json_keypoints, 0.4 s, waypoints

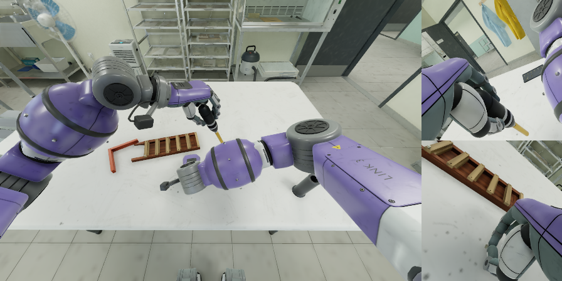R 435 81 773, 4 0 -100, 98 17 4, 0, tips 18 38 106, 19 51 108, 6 44 69, -10 41 62. L 468 5 1047, 19 -35 -92, -45 80 -40, 22, tips 15 -25 125, 23 -62 125, 6 -61 126, -10 -43 56. Base. Head 0 50. Camera 164 0 1308, 64 0 -77, 0 -100 0
{"right": {"points": [430.5, 80.8, 892.6, 425.0, 79.2, 772.4, 444.7, 82.6, 773.1], "thumb": [17.6, 38.5, 106.1], "index": [19.5, 51.4, 107.8], "middle": [6.4, 43.8, 69.1], "ring": [-9.9, 41.3, 61.6]}, "left": {"points": [444.3, 46.1, 1156.9, 458.2, 21.4, 1038.4, 477.0, -12.3, 1055.1], "thumb": [14.7, -24.5, 124.6], "index": [23.3, -62.3, 125.1], "middle": [5.5, -60.9, 125.7], "ring": [-9.8, -43.1, 55.6]}, "base": [0.0, 0.0, 0.000], "head": [0.000, 0.873]}

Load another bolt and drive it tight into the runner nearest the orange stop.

{"right": {"points": [430.4, 80.8, 892.7, 424.9, 79.2, 772.4, 444.6, 82.6, 773.1], "thumb": [17.7, 39.6, 105.1], "index": [20.1, 49.4, 106.8], "middle": [6.4, 43.9, 69.6], "ring": [-9.8, 41.3, 61.7]}, "left": {"points": [444.1, 46.2, 1157.5, 461.4, 15.3, 1042.1, 473.4, -6.1, 1052.8], "thumb": [16.0, -46.5, 118.6], "index": [21.7, -52.1, 121.2], "middle": [5.2, -49.2, 120.8], "ring": [-9.8, -43.1, 55.7]}}
